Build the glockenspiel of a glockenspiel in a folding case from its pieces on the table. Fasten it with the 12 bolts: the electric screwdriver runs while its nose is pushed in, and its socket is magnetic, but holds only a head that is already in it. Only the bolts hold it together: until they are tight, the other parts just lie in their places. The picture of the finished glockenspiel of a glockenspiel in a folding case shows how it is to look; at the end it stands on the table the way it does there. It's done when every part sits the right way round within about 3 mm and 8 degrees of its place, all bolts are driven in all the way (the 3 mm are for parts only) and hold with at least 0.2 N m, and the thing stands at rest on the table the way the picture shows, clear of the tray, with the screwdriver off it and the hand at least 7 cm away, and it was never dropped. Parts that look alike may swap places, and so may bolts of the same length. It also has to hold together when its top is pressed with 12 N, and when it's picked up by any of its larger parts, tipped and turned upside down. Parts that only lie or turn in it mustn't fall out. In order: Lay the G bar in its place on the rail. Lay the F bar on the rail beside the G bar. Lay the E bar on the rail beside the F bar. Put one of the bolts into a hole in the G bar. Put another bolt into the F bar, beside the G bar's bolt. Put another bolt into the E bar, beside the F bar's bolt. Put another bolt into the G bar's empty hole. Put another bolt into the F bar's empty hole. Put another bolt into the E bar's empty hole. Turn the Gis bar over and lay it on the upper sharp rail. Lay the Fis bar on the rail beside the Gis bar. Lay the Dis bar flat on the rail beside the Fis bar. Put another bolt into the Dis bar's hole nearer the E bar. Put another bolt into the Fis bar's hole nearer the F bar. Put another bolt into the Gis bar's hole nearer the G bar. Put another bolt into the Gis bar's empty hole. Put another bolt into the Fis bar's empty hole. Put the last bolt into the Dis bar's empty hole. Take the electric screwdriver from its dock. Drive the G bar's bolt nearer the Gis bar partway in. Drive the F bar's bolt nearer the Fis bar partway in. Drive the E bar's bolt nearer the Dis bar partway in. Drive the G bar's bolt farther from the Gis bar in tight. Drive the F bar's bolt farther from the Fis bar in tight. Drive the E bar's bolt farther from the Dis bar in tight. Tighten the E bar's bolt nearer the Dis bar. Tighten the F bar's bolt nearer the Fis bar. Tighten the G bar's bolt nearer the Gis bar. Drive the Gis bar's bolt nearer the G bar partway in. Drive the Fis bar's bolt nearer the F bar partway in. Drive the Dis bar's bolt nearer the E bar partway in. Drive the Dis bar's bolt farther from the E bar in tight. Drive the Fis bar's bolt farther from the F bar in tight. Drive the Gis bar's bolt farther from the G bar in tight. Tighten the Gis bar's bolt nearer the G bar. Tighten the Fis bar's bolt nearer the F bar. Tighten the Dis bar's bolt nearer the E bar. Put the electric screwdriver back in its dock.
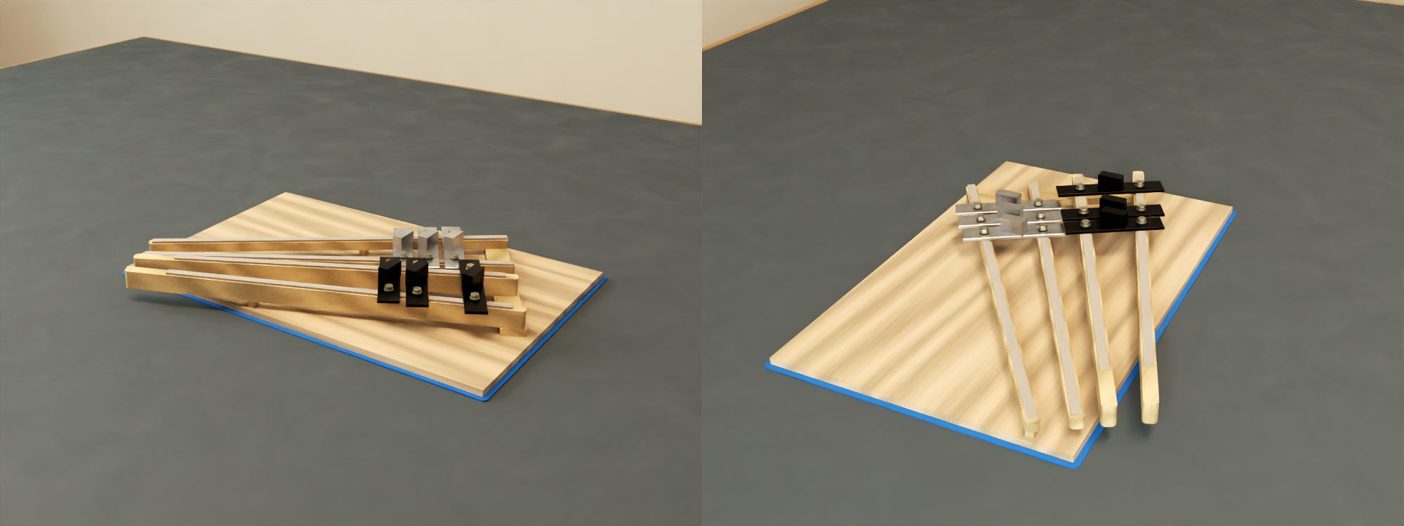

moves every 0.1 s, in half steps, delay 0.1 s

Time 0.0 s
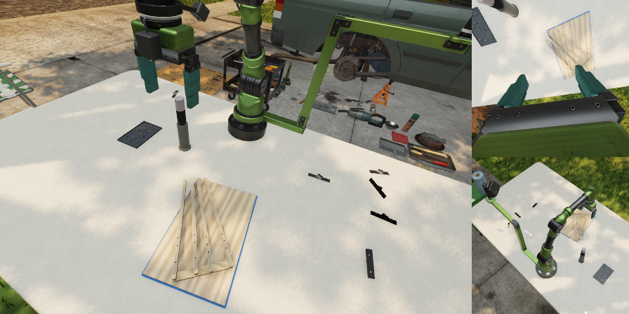C544 R471558348500600500588500453094e509516414

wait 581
R500496500
R500492500
R500488500
R500482500
R506480502
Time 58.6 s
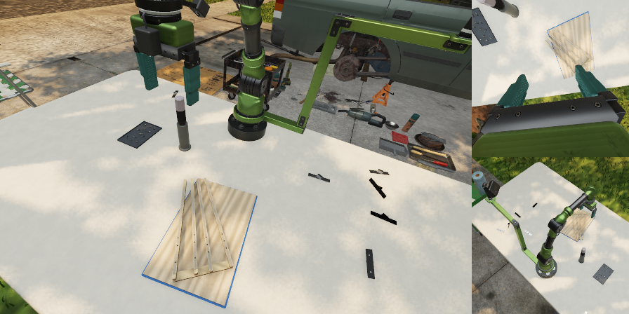C544 R471556348500600500588500453094e509516414

R514482501500500500460
R530492503500500500460
R549504508500502500460
R569518513
R582530516
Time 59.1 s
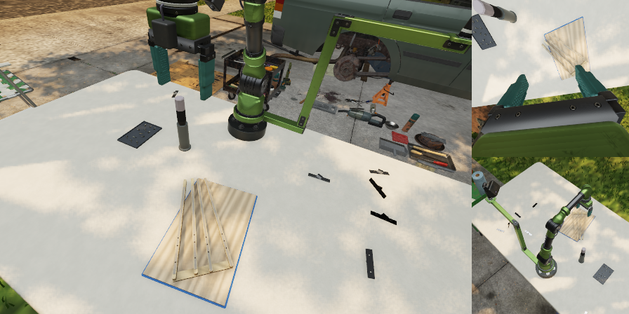C544 R479554350499600500588501452090e512514417

R587536515500502500460
R589538513500502500464
R591540513501502498500
R590544512
R589546509500504500500
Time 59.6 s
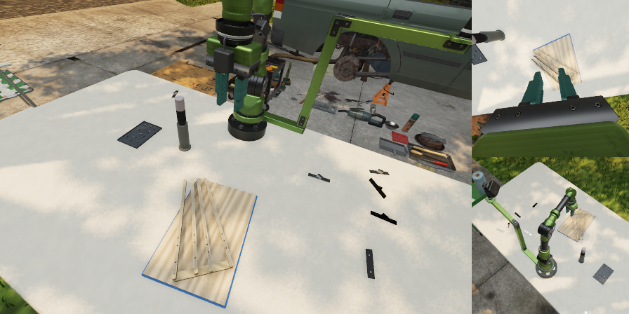C544 R503565354499600500587501450032e520511428

R590548505
R589548503
R589548503500502497500
R588548505500504497500
R586548507500504500500
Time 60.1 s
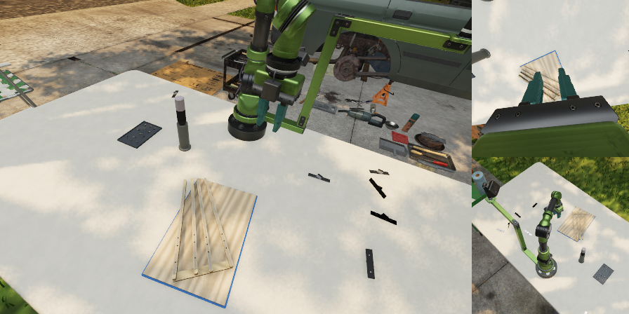C544 R528578355500600500586500448032e524510432

R587548512
R586548517500502500500
R585548521
R584548525500504497500
R583548527
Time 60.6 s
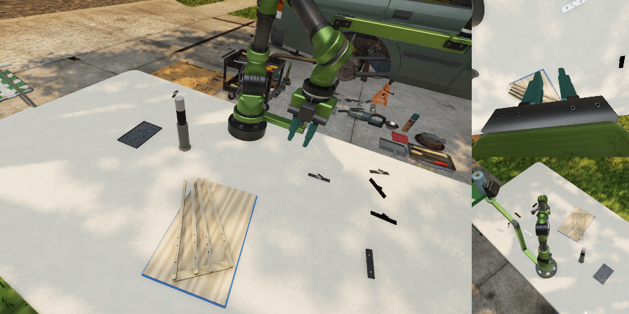C544 R552591359499600500584501446032e526511429

R583548527500502500500
R584546525500502500500
R584546523
R585544518498504499500
R586540517
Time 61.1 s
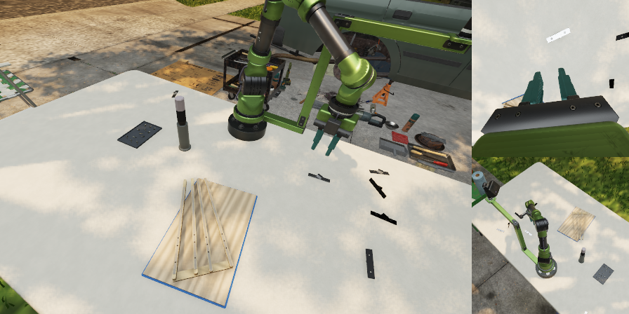C544 R575604366499600500583501444032e529513421

R587538515
R590536515501502498500
R590536515
R592534516498502499500
R592530516498502499500e549538454
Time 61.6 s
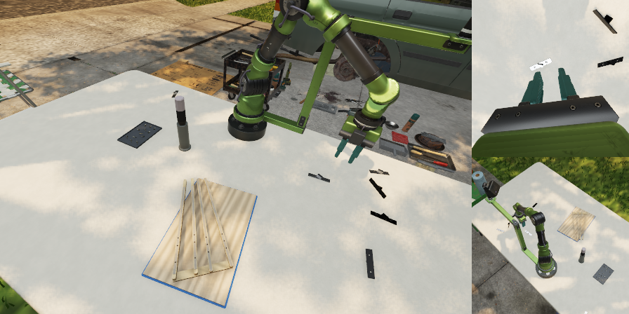C544 R599615371499600500582501443032e540519408

R594528516500502500500e546548445
R594526516e547556443
R593526517e549562450
R594526516498502499500e555568456
R596526514e561574464
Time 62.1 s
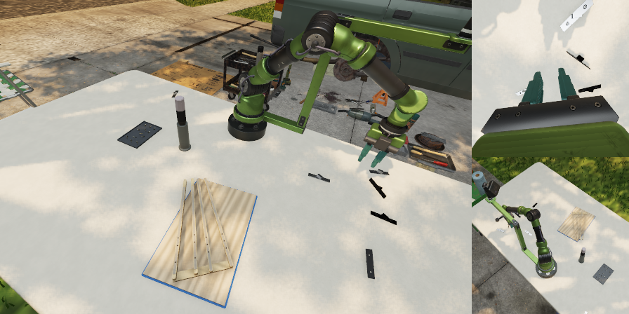C544 R625623375499600500581501441032e554533394

R591528513500502497500e561578471
R581528513e553590471
R563526511e539590470
R542522505e525580474
R523516500
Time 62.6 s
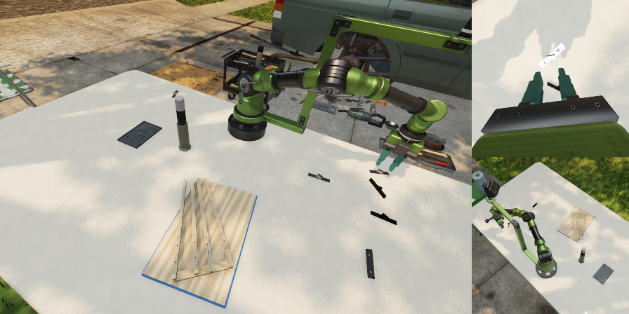C544 R646630379499600500580500440032e569555385

R508512499e505522494
R502506501500500500500
hold
hold
hold
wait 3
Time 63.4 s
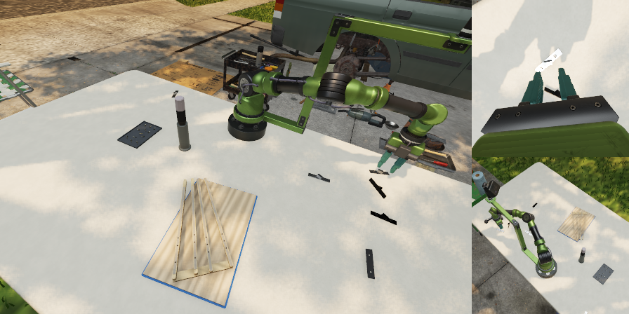C544 R648632379500600500580500440032e571562383

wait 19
R502506501
R502512504
R502520507
R501524508
R502524507
R502524504
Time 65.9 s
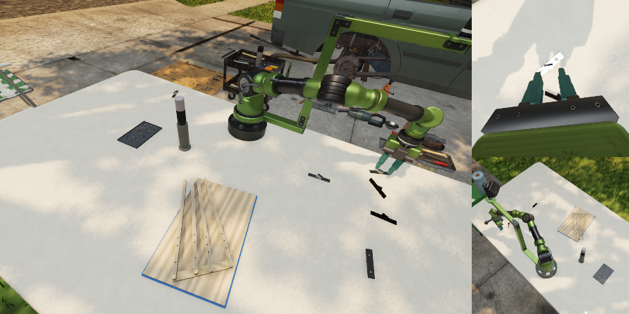C544 R648636380500600500580500440032e572564383

R500520503
R502516501
R500510500
R500504500500500500468
hold
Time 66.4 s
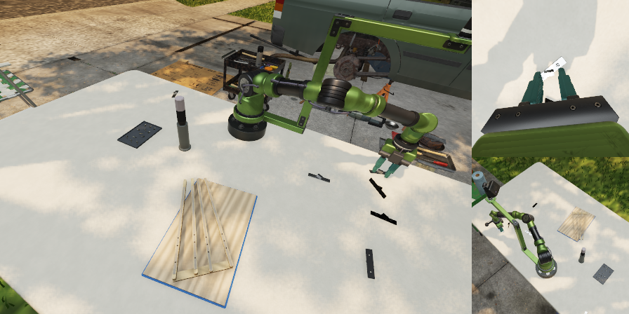C544 R649641381500600500580500440032e573566383

hold
hold
hold
hold
hold
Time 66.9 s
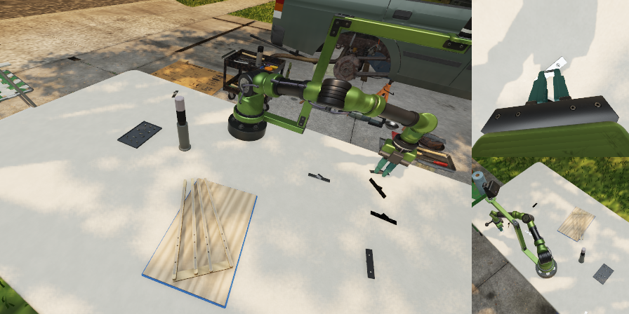C544 R649641381500600500580500440017e573566383

hold
hold
hold
hold
Re496514492
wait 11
R500498500
R500496500
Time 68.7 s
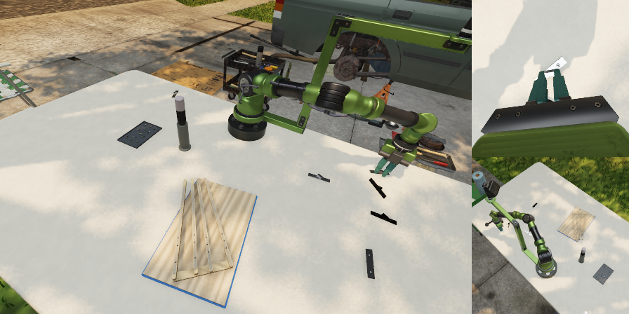C544 R649641381500600500580500440017e572568382

R500492500
R500486500
R498478499
R494472498
R485466493
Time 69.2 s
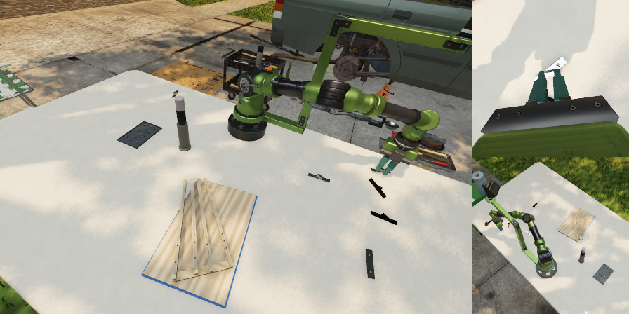C544 R649638381500600500580500440017e572566382

R468464485500498500500
R449462478e449470475
R432462470500496500500
R420462463
R415466459502496501500
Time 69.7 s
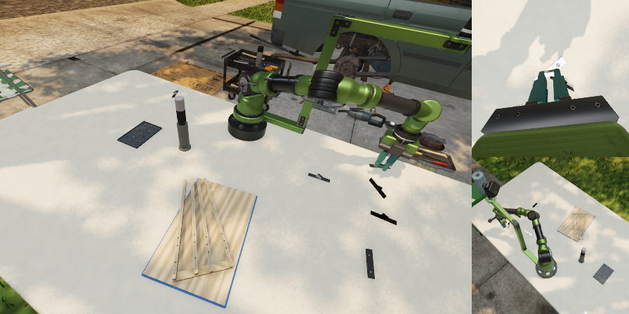C544 R638628376500600499581499442017e560558378

R412474459502494501500e418472481
R411482458500494503500
R412488457500496503500
R414492458500494500500e419484493
R411496458500494500500
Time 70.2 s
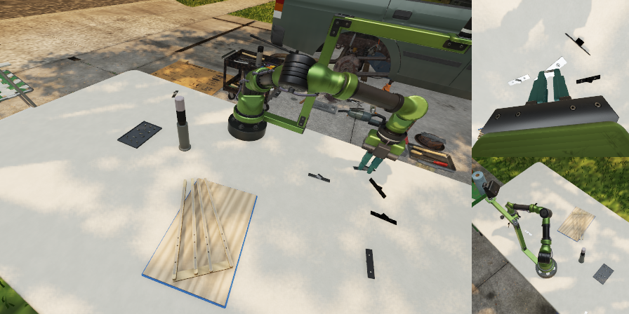C544 R614621365500600500584500445017e538550373

R410500460502494501500
R411500458502494501500e425492505
R411500458499494502500
R410502460499494502500
R412500459500494500500e432498515
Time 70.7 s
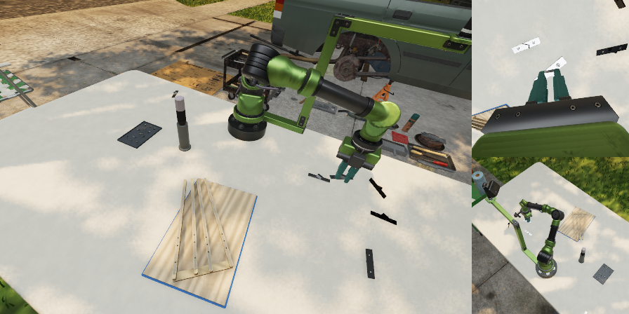C544 R589621353500600500587500450017e516547374

R412500457500494500500
R411502458502494501500
R411502458500494503500e444500520
R411500458499494502500
R408500458500492500500
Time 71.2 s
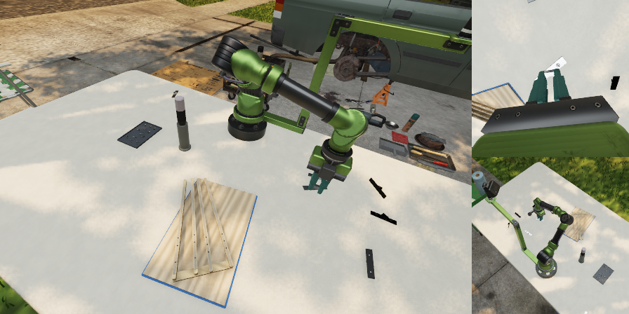C544 R565621342500600500590500456017e499546379

R408500458500492500500
R408500458500494500500e458506521
R408500458499494502500
R406500457499494502500
R406498457500494500500e472510513
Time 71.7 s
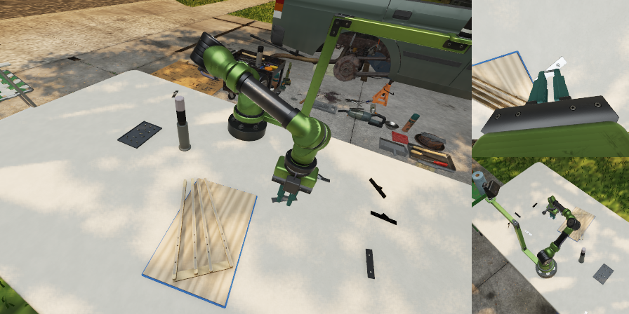C544 R540621330500600500592500462017e486547385

R409500457502494501500
R411506458500494503500
R411510458499496502500
R412516459500496500500e480528497
R416524462500496500500
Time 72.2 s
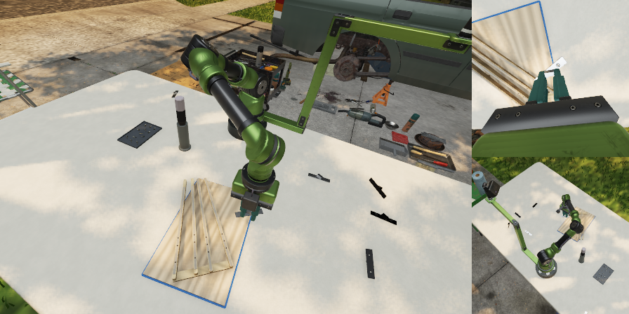C544 R515622319500600500594500467017e480550387

R426528465500496500500
R441530472499496502500
R461528482
R477526490
R489522494
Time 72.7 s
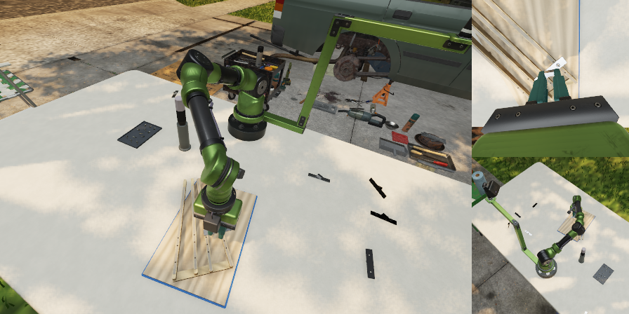C544 R497629310500600500595501470017e478558384

R498520499
R502514501
R500508500
R500502500
hold
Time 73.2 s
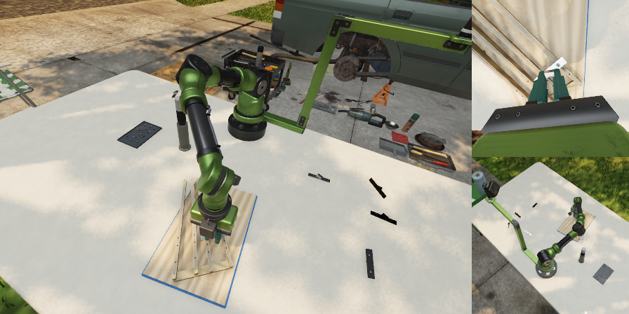C544 R495634310499600500595501470017e477560384

hold
hold
R500500500
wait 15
R499502502
R499504502
R498506503
R499508504
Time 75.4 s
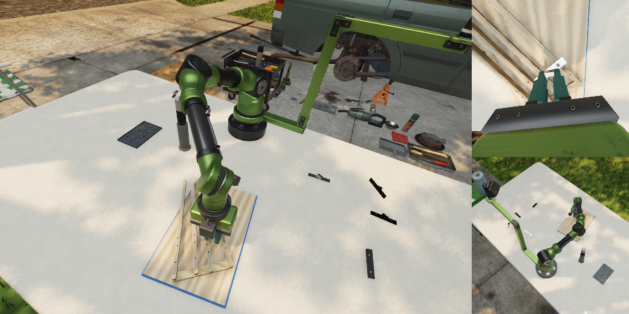C544 R495634310499600500595501470017e477560384

R500508503
R500506500
hold
hold
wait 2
Re521470499
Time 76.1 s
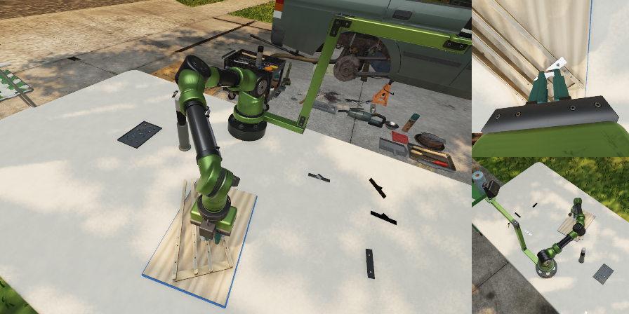C544 R495636311499600500595501470017e476561384

hold
hold
hold
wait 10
R500500500500498500514
R500500500500498500509
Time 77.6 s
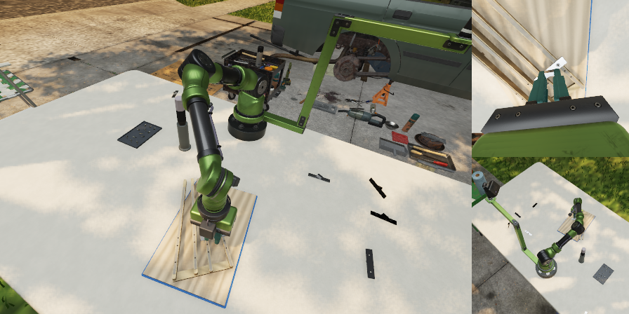C544 R495636311499600500595501470017e479557384

R500500500500500500500
hold
hold
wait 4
Re517480498
hold
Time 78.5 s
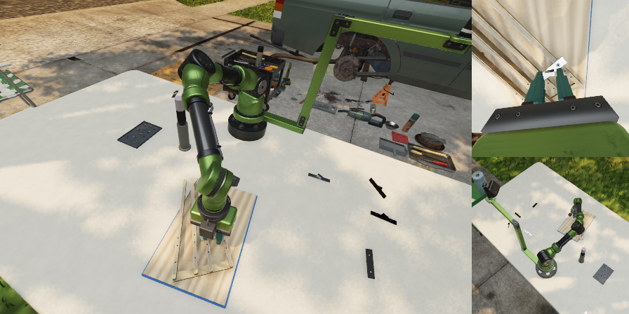C544 R495636311499600500596501470026e479557384

hold
hold
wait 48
R500498500
R500494500
R500486500
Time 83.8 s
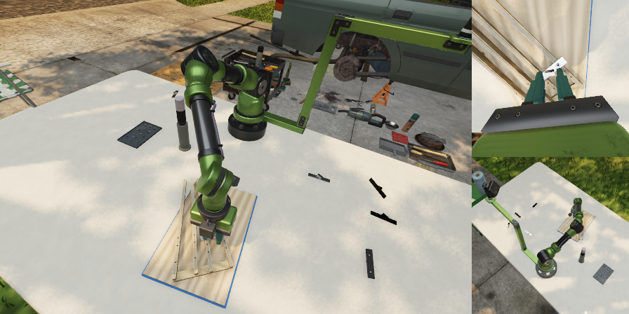C544 R495635311499600500596501470026e481554383

R500478500
R505474504
R512472507500502500506
R526470518500504500500
R543468529500506500500
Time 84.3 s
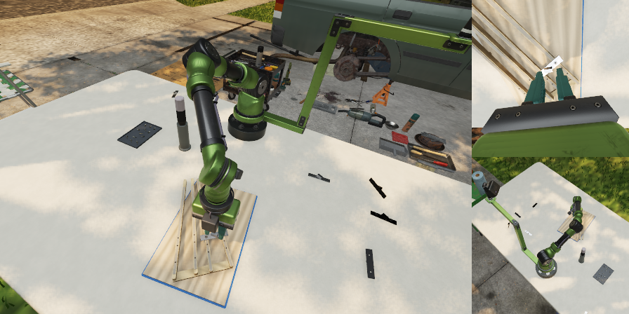C544 R497629312499600500595501470026e482551385

R560470540500508500500
R574472548500510500500
R582478554501512498500e514462524
R584482555501514498500
R582490554500514500500
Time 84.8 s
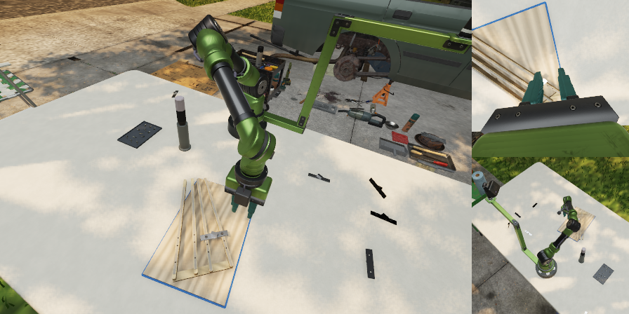C544 R516622324500600499592500461032e486540391

R584496555500514500500
R584500555501514498500e522480507
R584500555501516498500
R584500555501518498500
R584500555500518500500e534484499
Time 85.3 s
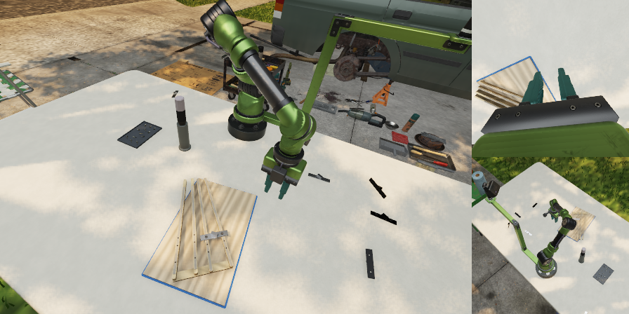C544 R539621339500600499585500448032e493532395

R584500555500518500500
R585500557501518498500
R585500557501518498500
R584504555500520500500e545492492
R582510551500520500500
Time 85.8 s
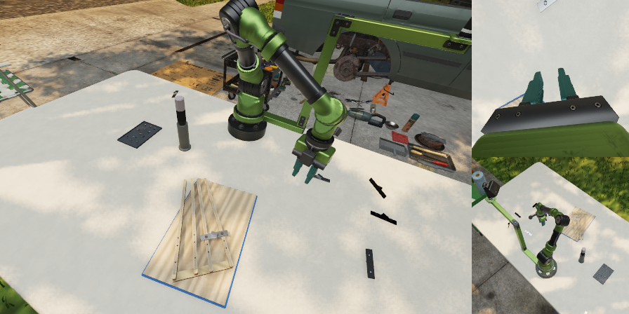C544 R562621355499600500575500434032e504528394

R579516549501520498500
R571526546501518498500
R562534541500516500500
R548536533500512500500e537518476
R531534522498508499500
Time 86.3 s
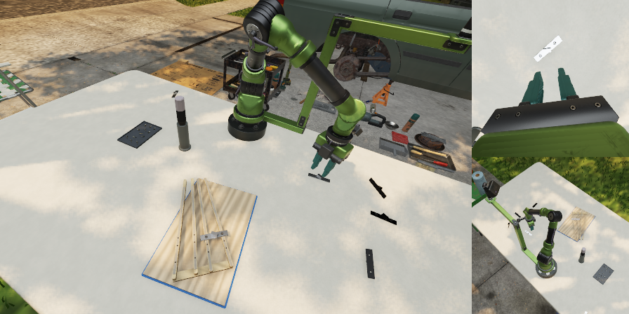C544 R581627367499600500563500422032e518528390

R517524511
R506512505
R502504501501500498500
R500502500
hold
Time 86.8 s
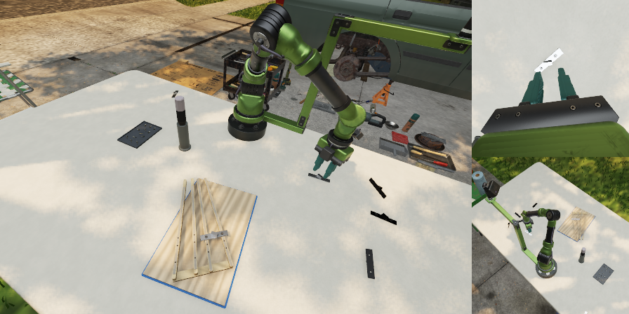C544 R584632369500600500561500421032e522531386

hold
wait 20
R502504501
R502510504
R503516505
R503522505
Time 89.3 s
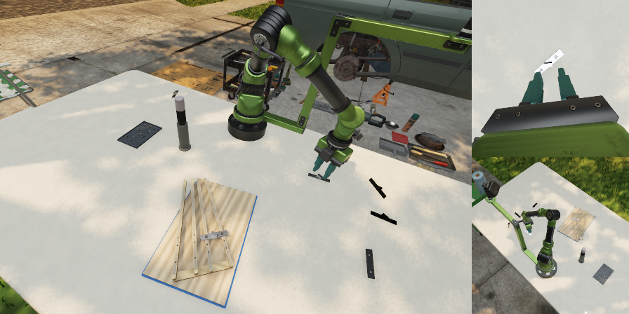C544 R585634370500600500561500421032e522532386

R503524505
R502524504
R502522504
R502518501
R500512500
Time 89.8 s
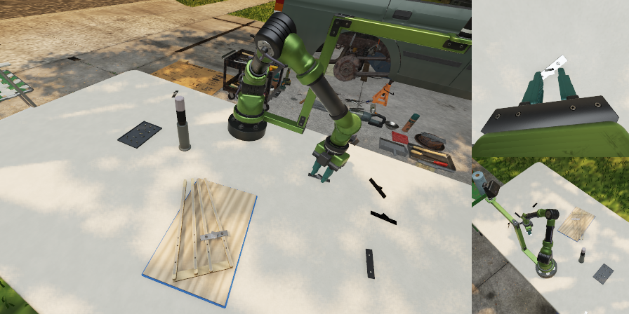C544 R585640371500600500561500421032e525534383

R500504500500500500468
R500500500
hold
hold
hold
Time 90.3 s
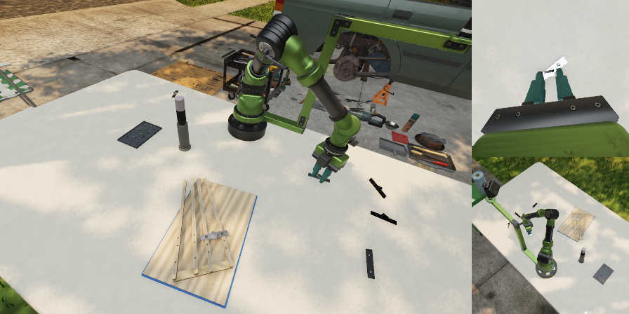C544 R586641371500600500561500421018e525535382

hold
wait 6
Re563450559
hold
hold
hold
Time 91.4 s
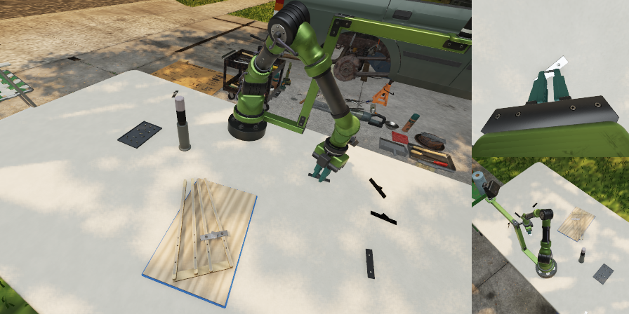C544 R586641371500600500561500421017e533529390

hold
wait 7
R500496500
R500492500
R500486500
R498480499
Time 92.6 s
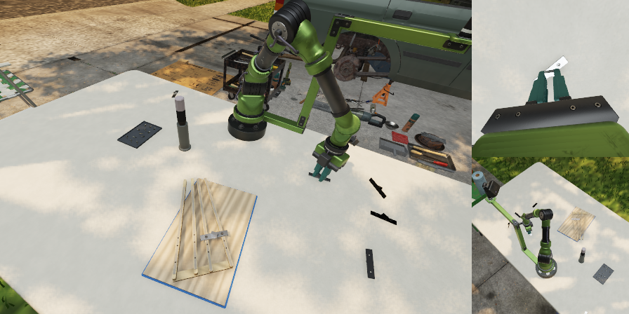C544 R586640371500600500561500421017e533528390

R497474498
R492468494500498500500
R481462485500494500500
R467456474500492500500
R450454463500488500500
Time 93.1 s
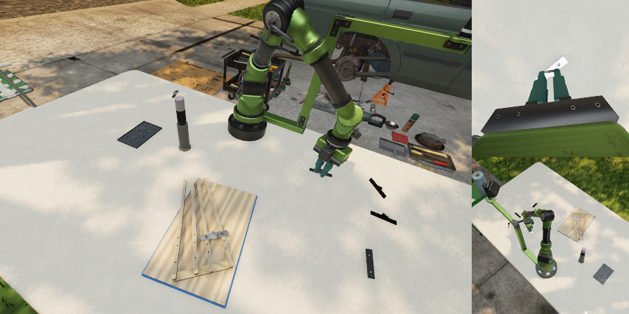C544 R582631369500600499563500423017e529524395

R438458456502484501500
R431466451502484501500e455494513
R428476446500482500500
R424486445499480502500
R422492444499482502500
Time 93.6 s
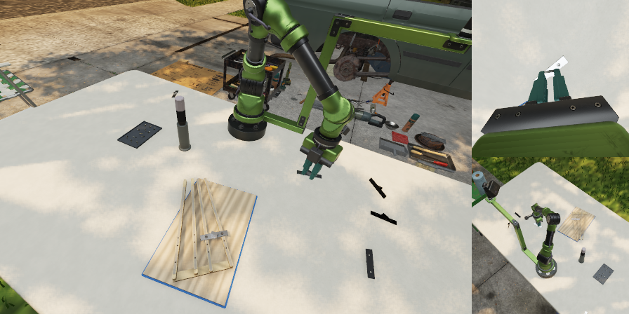C544 R565621356500600500574500433017e517521400

R422498444500482500500
R420500443500482500500
R420500443499482502500e458520485
R419500441499484502500
R419500441500484500500
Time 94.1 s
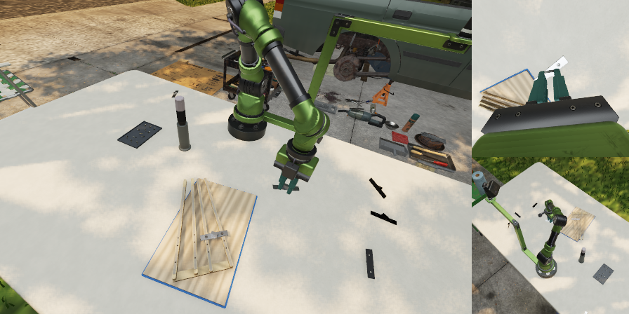C544 R543621340500600500585500447017e507525398

R420500440500484500500
R420500440500486500500
R420502440499486502500
R420506440499486502500
R420512440499488502500
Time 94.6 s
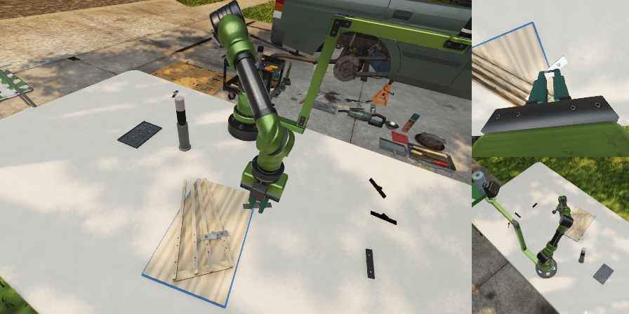C544 R521621324500600500591500459017e498532392

R422518441500488500500e472548468
R426522442500490500500
R434526451499492502500
R447528461499492502500
R461528472
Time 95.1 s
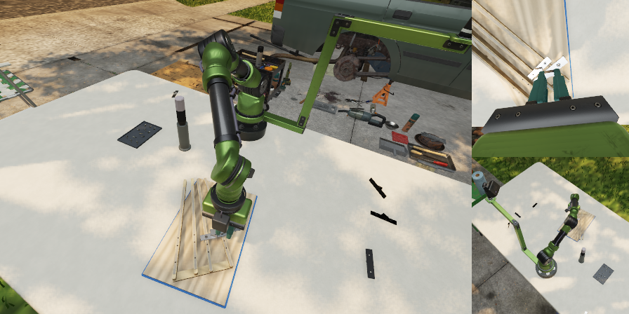C544 R501627309500600500595500468017e492545383

R476526481500498500500
R490522490
R498520499
R500512500
R500508500
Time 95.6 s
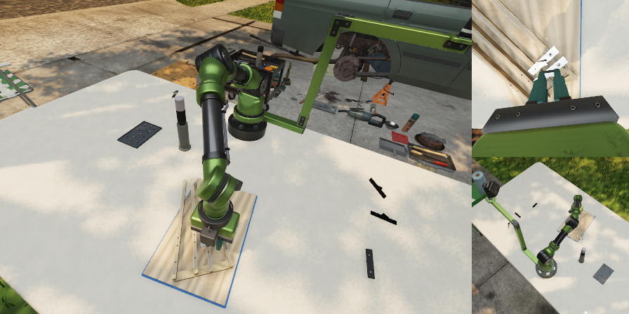C544 R496633306500600500595501470017e491551379

hold
hold
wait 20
R502504501
R502506501
R500506503
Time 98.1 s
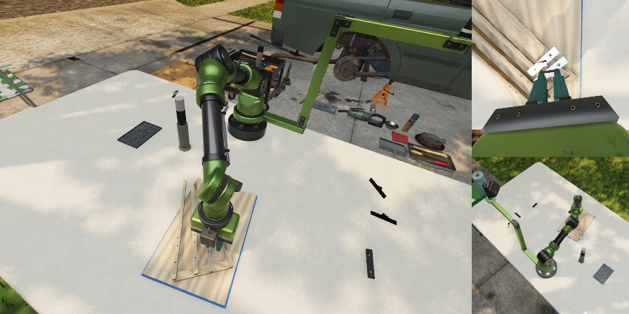C544 R497634306500600500595500470017e491552379

R500506503
R502506501
R500506500
hold
R500500500
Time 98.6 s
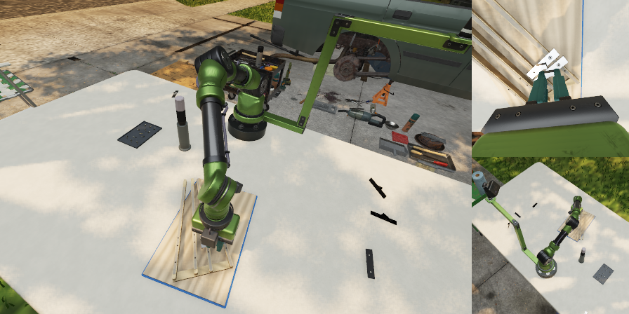C544 R497636306500600500595500470017e490552379

hold
hold
Re516488500
hold
hold
hold
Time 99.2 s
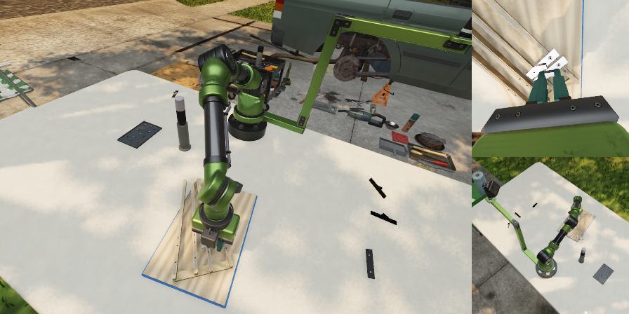C544 R497636306500600500595500470017e492551378

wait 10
R500500500500500500514
R500500500500500500509
hold
hold
hold
hold
